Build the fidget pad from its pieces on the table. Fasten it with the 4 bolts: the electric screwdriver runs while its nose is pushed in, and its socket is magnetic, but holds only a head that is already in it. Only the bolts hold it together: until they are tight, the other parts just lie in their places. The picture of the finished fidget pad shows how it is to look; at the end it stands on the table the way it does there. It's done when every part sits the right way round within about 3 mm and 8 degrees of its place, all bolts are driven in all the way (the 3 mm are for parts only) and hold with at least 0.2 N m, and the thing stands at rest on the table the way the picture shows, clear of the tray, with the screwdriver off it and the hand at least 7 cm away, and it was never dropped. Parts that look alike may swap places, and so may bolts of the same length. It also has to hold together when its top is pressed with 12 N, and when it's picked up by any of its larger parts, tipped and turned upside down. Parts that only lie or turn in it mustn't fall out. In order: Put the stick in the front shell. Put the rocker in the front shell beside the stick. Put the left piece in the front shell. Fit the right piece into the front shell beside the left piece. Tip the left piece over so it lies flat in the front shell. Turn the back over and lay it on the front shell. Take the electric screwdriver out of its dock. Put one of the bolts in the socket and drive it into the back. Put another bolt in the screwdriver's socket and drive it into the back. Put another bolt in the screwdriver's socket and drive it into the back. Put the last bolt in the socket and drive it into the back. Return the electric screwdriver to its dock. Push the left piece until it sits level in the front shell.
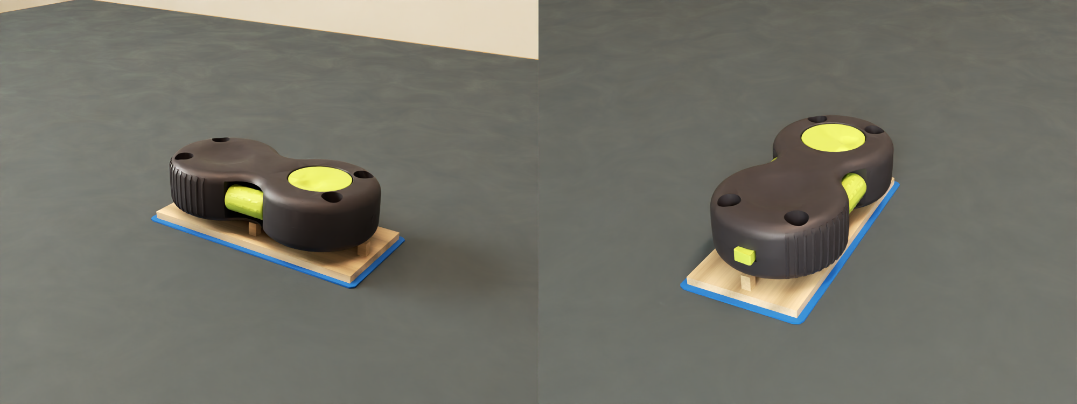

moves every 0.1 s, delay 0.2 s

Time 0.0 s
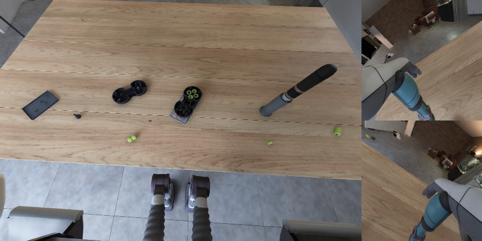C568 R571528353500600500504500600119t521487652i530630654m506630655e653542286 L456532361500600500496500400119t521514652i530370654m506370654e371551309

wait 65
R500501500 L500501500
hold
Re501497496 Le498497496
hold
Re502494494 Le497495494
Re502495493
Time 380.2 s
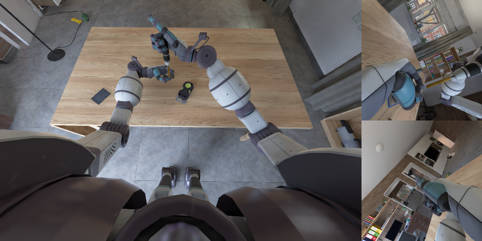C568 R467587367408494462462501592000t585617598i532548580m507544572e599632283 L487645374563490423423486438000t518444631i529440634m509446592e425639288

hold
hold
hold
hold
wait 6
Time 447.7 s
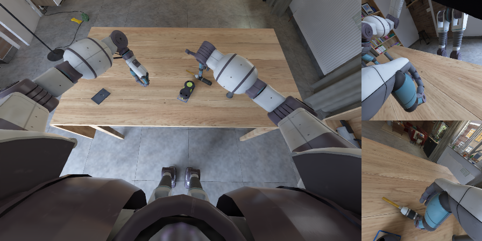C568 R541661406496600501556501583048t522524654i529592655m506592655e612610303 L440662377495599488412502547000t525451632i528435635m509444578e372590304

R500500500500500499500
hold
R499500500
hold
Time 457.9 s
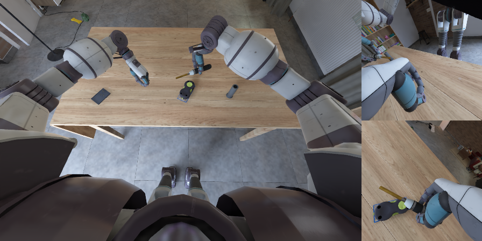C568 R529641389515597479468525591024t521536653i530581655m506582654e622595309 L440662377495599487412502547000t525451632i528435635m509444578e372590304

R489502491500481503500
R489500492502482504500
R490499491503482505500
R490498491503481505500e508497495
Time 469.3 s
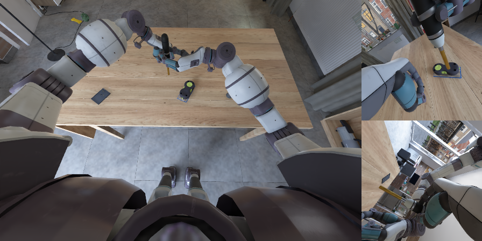C568 R487601376421500561439498421024t522536653i530580654m506581654e614626281 L478641404500600500402500480000t525451632i528435635m509444578e382590315

R523492498500509500500
R532491497500513500500
R538489496500517500500e535489470
R542489495500519500500
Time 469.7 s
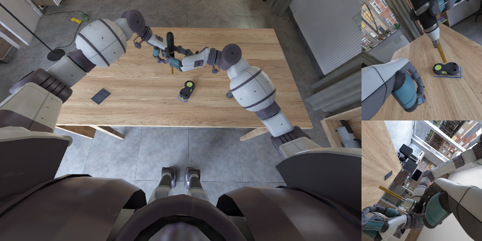C568 R496599376429501571429498429024t522536653i530580654m506581654e621624274 L478641404500600500402500480000t525451632i528435635m509444578e382590314

R543490494500519500500
R543493494500519500500e539477467
R544497496500519500500
R544499497500519500500
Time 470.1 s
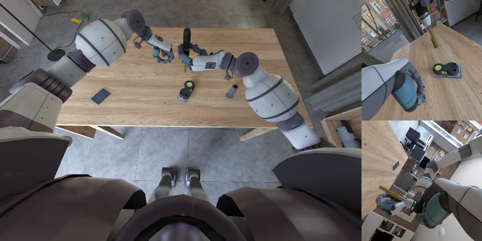C568 R511595375448502585415498448024t522536653i530580654m506581654e633619264 L478641403500600500402500480000t525451632i528435635m509444578e382590314

R541499497500518500500e522485468 Lt500496498
R538499496500517500500e500510462
R538502496500518500500
R542505497500519500500e465546449
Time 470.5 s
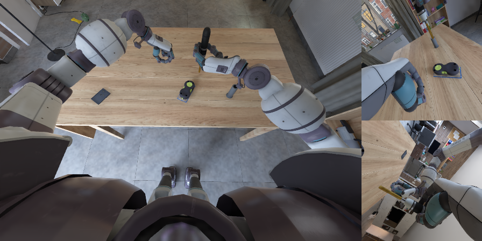C568 R530595375471502596404498471024t522536653i530580654m506581654e647609252 L478641404500600500402500480000t524451632i528435635m509444578e382590314

R544506498500520500500 L500499500
R545508498499521500500
R545509498499521500500
R545512498499521500500e439541462
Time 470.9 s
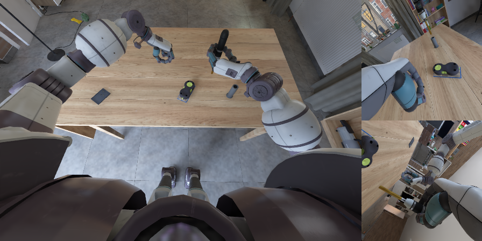C568 R548596374496502600400498496024t522536653i530580654m506581654e637623233 L478641403500600500402500480000t524451632i528435635m509444578e382590314

R544512498499521500500
R544513500499521500500
R544516501499521499500
R543519502499521499500e434528487
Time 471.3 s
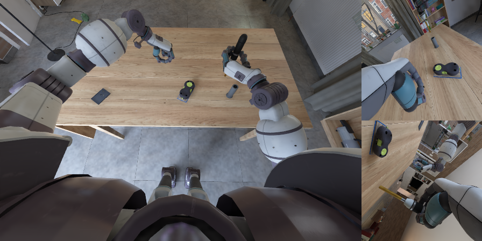C568 R570601373527503596404498527024t522536653i530580654m506581654e612640216 L478641404500600500402500480000t524451632i528435635m509444578e382590315

R537522501499518500500
R529523499499515500500
R520521498499510500500
R511517498500506500500
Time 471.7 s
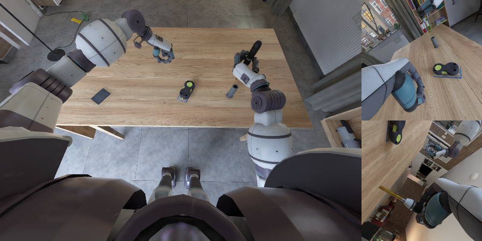C568 R586609373549504587413499549024t522536653i530580654m506581654e593648211 L478641403500600500402500480000t524451632i528435635m509444578e382590314

R504513499
R500509500
hold
hold
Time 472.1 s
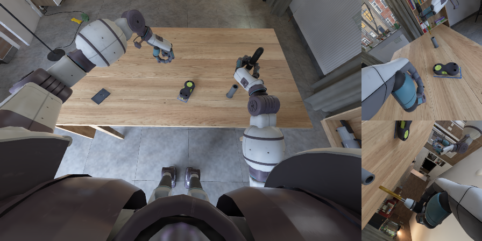C568 R589614373553504584416499554024t522536653i530580654m506581654e588649208 L478641404500600500402500480000t524451632i528435635m509444578e382590315

R499500500
hold
hold
hold
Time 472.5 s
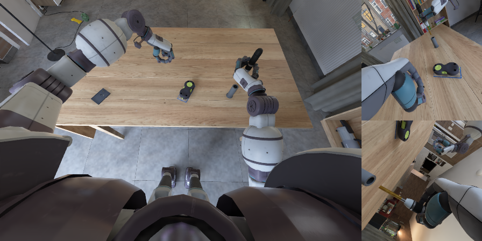C568 R589615373554504584416499554024t522536653i530580654m506581654e587649208 L478641404500600500402500480000t524451632i528435635m509444578e382590315

hold
Li500502499
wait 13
Rt501525492
hold
hold
hold
hold
R500501500
R499504499
R499506499e495501498
R499506499499500500500
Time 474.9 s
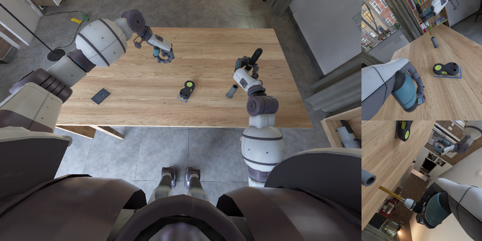C568 R589615373554504584416499554024t521536653i530580654m506581654e587649208 L478641404500600500402500480000t524451632i528435635m509444578e382590315

R499505500
R498505501
R498506500
R499506500t502525492
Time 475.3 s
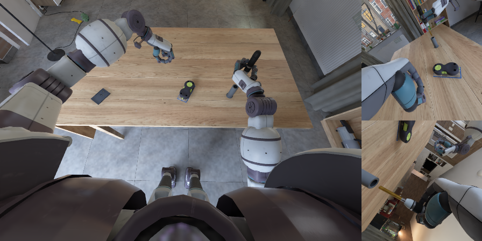C568 R589617373554505584416500554024t521536653i530580654m506581654e586649207 L478641403500600500402500480000t524451632i528435635m509444578e382590314

R499506500 Lt501496498
R500506500
R500505499
R500504499
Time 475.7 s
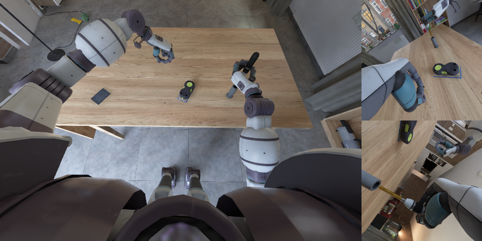C568 R588620373554505584416500554024t521536653i530580654m506581654e585649206 L478641403500600500402500480000t524451632i528435635m509444578e382590314

R500505499
R500505500
R500504500
hold
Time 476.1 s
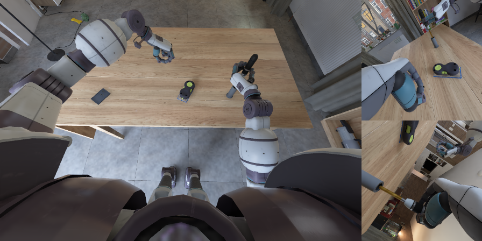C568 R588622373554505584416500554024t521536653i530580654m506581654e585649205 L478641403500600500402500480000t524451632i528435635m509444578e382590314

hold
hold
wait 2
R500503500
R499509500
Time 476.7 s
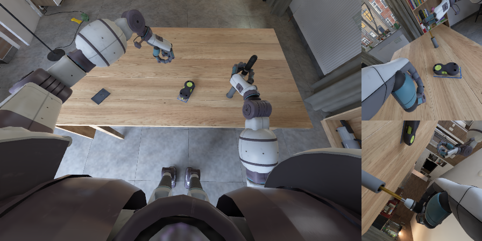C568 R588623373554505584416500554024t521536653i530580654m506581654e586649205 L478641403500600500402500480000t524451632i528435635m509444578e382590314

R500517499
R500522499
R501524499
R500523499
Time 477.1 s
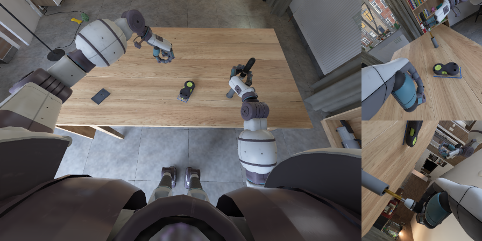C568 R588628373554505584416500554024t521536653i530580654m506581654e586649204 L478641403500600500402500480000t524451632i528435635m509444578e382590314

R500520499
R500517500
R500513500
R499509500
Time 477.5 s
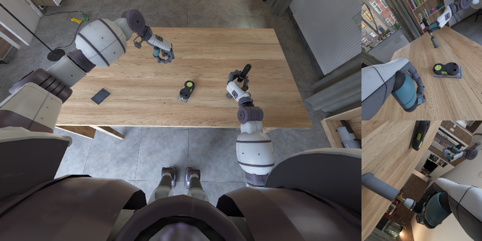C568 R588638372554505584416500554024t521536653i530580654m506581654e587648201 L478641403500600500402500480000t524451632i528435635m509444578e382590314

R499504500
hold
hold
hold
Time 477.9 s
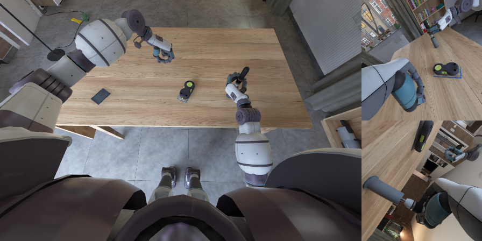C568 R588641373554505584416500554024t521536653i530580654m506581654e587648201 L478641403500600500402500480000t524451632i528435635m509444578e382590314

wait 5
R500501500
R499504501
R499505500501500500500
R500504499
R500504499
R500504500
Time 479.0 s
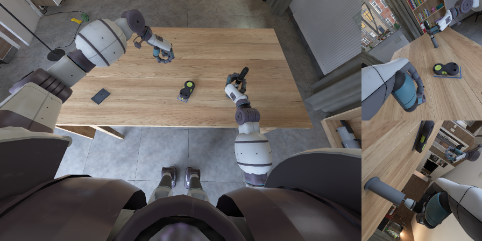C568 R588642373554504584416499554024t521536653i530580654m506581654e587648201 L478641403500600500402500480000t524451632i528435635m509444578e382590314

R499505500
R500505500
R500505500
R500504500
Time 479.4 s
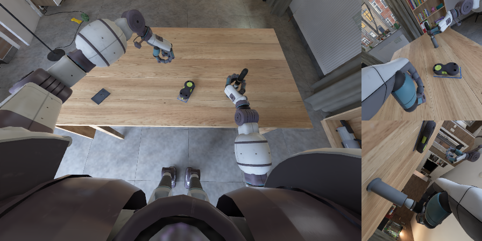C568 R588644373554504584416499554024t521536653i530580654m506581654e587647200 L478641403500600500402500480000t524451632i528435635m509444578e382590314

R500502500
R500501500
hold
hold
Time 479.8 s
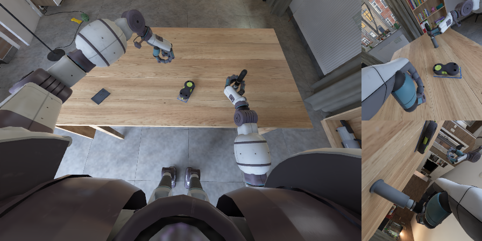C568 R588646373554504584416499554024t521536653i530580654m506581654e588647200 L478641403500600500402500480000t524451632i528435635m509444578e382590314

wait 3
Rt502523494i499484495m501493498
Rt501510498i500493498m500497499
Rt500500499i501500500m499500500
Rt500500499i500501500m500501500
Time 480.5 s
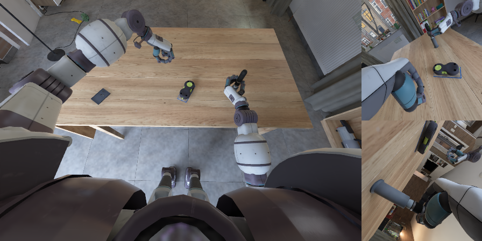C568 R588646373554504584416499554025t521535653i530580654m506581654e588647200 L478641403500600500402500480000t524451632i528435635m509444578e382590314

Rt500500499m500501500
Ri499501500m500501500
R500500500t499499500i500502500m500502500
Rt499495501i500506500m500506500
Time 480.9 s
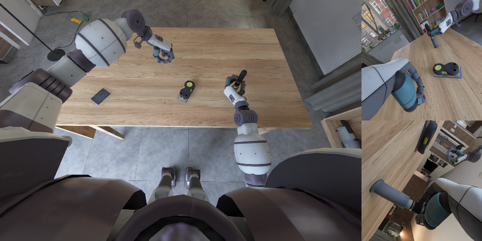C568 R588646373554504584416499554029t522533653i530581654m506583654e588647200 L478641403500600500402500480000t524451632i528435635m509444578e382590314

Rt500490501i500510500m500510500
Rt500488500i500512500m500511500
hold
hold
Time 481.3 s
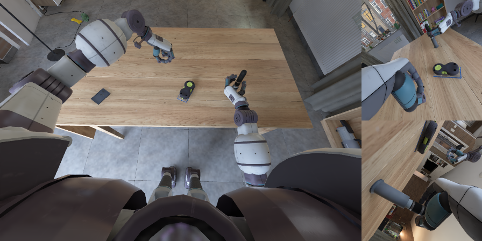C568 R588646373554504584416499554044t521526653i530590654m506591654e588647200 L478641403500600500402500480000t524451632i528435635m509444578e382590315

hold
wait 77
R499500498
R497499495
R495499491
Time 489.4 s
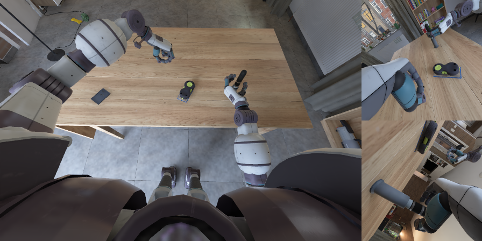C568 R588646373554504584416499554056t521520653i530596654m506596654e588647200 L478641403500600500402500480000t524451632i528435635m509444578e382590314

R493499487
R491496484
R489490484e485499485
R490479487
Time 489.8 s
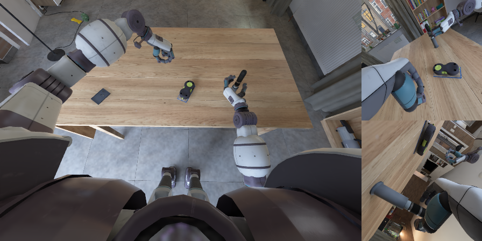C568 R586646369554504584416499554056t521520653i530596654m506596654e586647197 L478641403500600500402500480000t524451632i528435635m509444578e382590314

R492468491
R496457495
R499451497e492504508
R501453500499500502500
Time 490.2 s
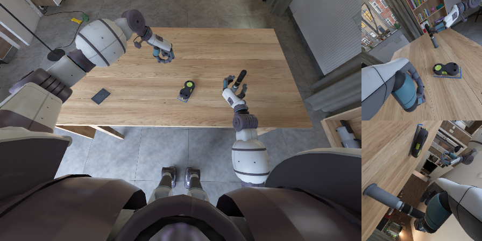C568 R583638364554504584416499554056t521520653i530596654m506596654e581647192 L478641404500600500402500480000t524451632i528435635m509444578e382590315

R500462503498499505500e505504518
R498477505496498510500e514502518
R497490506495498514500
R496500506493497516500
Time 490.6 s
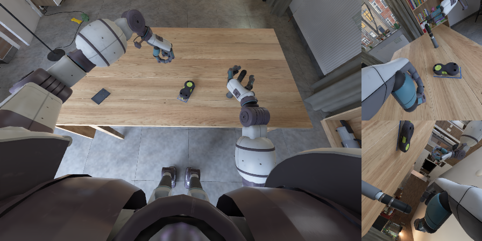C568 R582620364553507585415498553056t521520653i530596654m506596654e580648197 L478641404500600500402500480000t524451632i528435635m509444578e382590315

R494505506493497517500
R495507506492497518500
R496507507492497518500
R496506507492496518500
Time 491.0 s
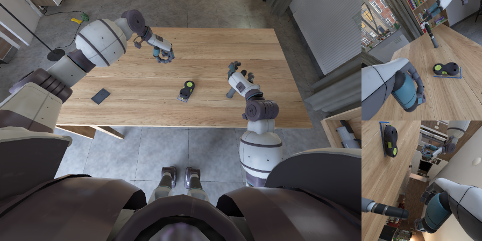C568 R579620366545528585416482551056t521520653i530596654m506596654e583649205 L478641403499600500402499480000t524451632i528435635m509444578e382590315

R496507507492496518500
R497507506492497518500e504501514
R498506506492497518500
R497505505492497518500
